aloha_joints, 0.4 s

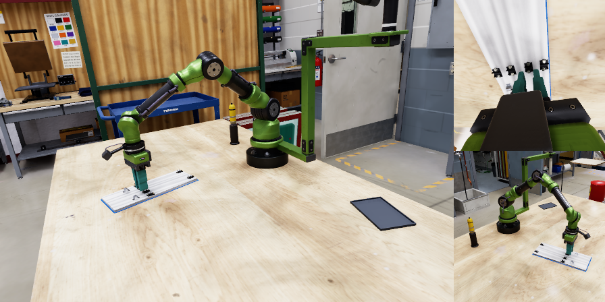R joints -18 48 -26 80 4 67 135, 508 15 38, 0 0 -100, -25 97 0, 18. Camera 621 1013 473, -38 -86 -33, -90 43 -8
[-0.314, 0.839, -0.450, 1.400, 0.077, 1.167, 2.352, 0.20]

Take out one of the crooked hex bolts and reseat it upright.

[-0.308, 0.876, -0.445, 1.352, 0.081, 1.177, 2.357, 0.20]
